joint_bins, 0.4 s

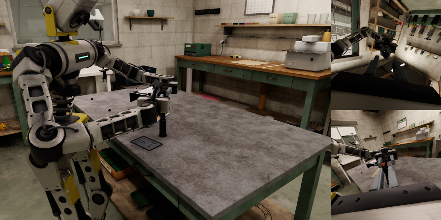R joints 40 43 -53 103 141 -44 98, 419 -9 1077, 0 100 1, 100 0 0, 13. L joints 40 50 -51 101 149 -50 92, 420 61 1076, 0 -100 0, 100 0 0, 38. Torso joints 472. Base. Camera 591 -919 1336, -15 94 -32, 99 16 0

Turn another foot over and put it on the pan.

128 128 128 128 128 128 128 16 125 119 133 130 116 132 137 89 129 128 128 128
